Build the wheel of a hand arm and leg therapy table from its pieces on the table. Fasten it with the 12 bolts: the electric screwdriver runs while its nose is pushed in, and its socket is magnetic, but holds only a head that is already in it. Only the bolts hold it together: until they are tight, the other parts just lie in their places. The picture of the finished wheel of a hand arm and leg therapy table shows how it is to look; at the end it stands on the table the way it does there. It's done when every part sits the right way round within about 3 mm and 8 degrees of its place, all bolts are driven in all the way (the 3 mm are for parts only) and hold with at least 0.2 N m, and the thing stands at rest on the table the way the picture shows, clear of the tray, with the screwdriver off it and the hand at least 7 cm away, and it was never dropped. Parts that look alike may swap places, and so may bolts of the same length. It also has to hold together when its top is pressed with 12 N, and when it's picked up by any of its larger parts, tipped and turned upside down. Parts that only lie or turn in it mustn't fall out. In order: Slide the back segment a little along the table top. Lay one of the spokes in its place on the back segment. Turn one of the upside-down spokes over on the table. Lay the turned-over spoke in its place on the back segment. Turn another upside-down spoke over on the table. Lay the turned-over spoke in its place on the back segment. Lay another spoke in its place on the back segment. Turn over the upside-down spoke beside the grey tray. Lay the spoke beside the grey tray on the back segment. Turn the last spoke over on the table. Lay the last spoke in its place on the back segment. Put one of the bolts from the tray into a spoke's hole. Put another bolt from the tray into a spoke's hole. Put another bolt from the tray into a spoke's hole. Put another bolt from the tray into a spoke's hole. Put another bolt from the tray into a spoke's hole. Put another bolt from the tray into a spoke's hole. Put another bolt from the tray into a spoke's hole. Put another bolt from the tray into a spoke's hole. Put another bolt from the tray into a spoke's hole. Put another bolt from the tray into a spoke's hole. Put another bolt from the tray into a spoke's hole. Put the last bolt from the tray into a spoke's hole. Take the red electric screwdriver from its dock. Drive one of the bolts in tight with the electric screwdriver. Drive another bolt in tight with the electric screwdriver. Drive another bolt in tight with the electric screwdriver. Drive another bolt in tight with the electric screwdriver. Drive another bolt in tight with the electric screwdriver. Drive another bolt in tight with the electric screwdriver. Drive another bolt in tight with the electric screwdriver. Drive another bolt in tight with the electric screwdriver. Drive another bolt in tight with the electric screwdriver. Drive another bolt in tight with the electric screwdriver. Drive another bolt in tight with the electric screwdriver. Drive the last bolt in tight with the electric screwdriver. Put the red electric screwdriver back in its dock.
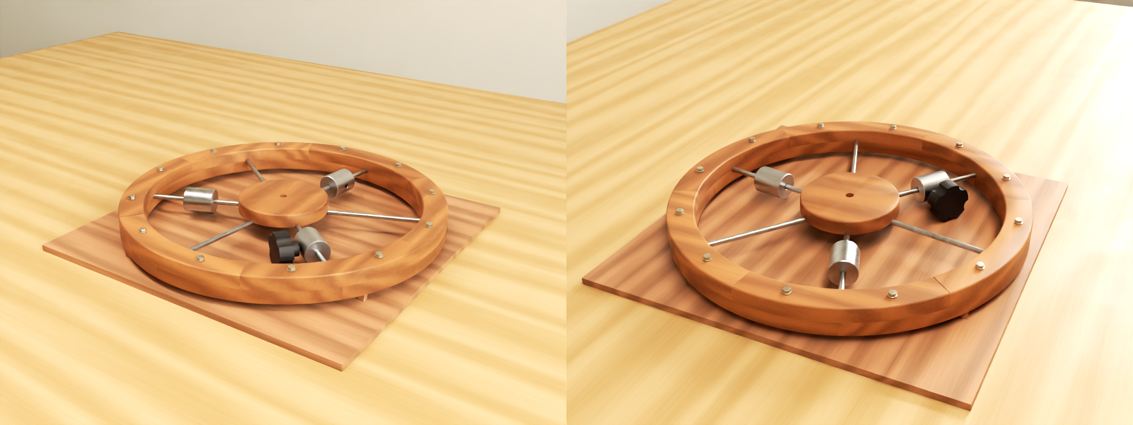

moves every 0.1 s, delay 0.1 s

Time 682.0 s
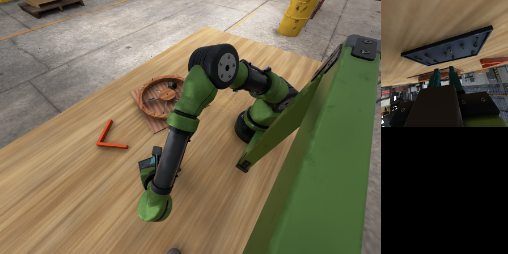C557 R474623293483566573403500478024e514539306

R509482505500493500500
R512485506500491500500
R510502504500493500500
R506517502500495500500
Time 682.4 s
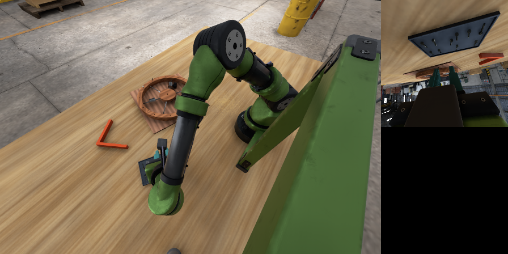C557 R479620295475566571406500467024e516533311

R503518501
R501513500
hold
hold
